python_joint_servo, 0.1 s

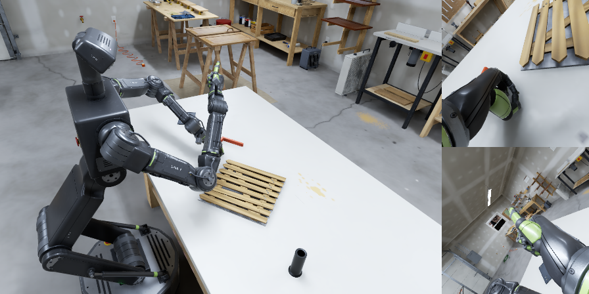R joints 51 13 -36 101 77 -33 65, 493 106 438, -26 96 11, 96 24 15, 0, tips 67 94 79, 22 35 66, 6 32 58, -12 29 54, -27 35 68. L joints 75 27 -108 92 33 -44 76, 526 44 -5, 2 -6 -100, -94 34 -4, 0, tips 18 -40 106, 19 -53 108, 7 -44 67, -10 -40 60, -21 -40 54. Torso joints 396. Base. Camera -54 -1002 942, 41 70 -59, 88 -48 4
right.servo_j([0.883, 0.229, -0.631, 1.765, 1.342, -0.576, 1.139])
right.gripper.move(0.000)
right.move_thumb(0.067, 0.094, 0.079)
right.move_index(0.022, 0.035, 0.066)
right.move_middle(0.006, 0.032, 0.058)
right.move_ring(-0.012, 0.029, 0.054)
right.move_little(-0.027, 0.035, 0.068)
left.servo_j([1.301, 0.477, -1.885, 1.602, 0.575, -0.774, 1.320])
left.gripper.move(0.000)
left.move_thumb(0.018, -0.040, 0.106)
left.move_index(0.019, -0.053, 0.108)
left.move_middle(0.007, -0.044, 0.067)
left.move_ring(-0.010, -0.040, 0.060)
left.move_little(-0.021, -0.040, 0.054)
torso.move(0.396)
base.move(0.000, 0.000, 0.000)

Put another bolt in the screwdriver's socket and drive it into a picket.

right.servo_j([0.887, 0.231, -0.632, 1.765, 1.340, -0.579, 1.141])
right.move_thumb(0.065, 0.095, 0.079)
right.move_index(0.022, 0.038, 0.061)
right.move_middle(0.005, 0.036, 0.056)
right.move_ring(-0.012, 0.031, 0.050)
right.move_little(-0.027, 0.036, 0.065)
left.servo_j([1.298, 0.477, -1.888, 1.603, 0.576, -0.778, 1.320])
left.move_thumb(0.018, -0.045, 0.104)
left.move_index(0.020, -0.048, 0.105)
left.move_middle(0.007, -0.044, 0.064)
left.move_ring(-0.010, -0.041, 0.058)
left.move_little(-0.021, -0.041, 0.052)
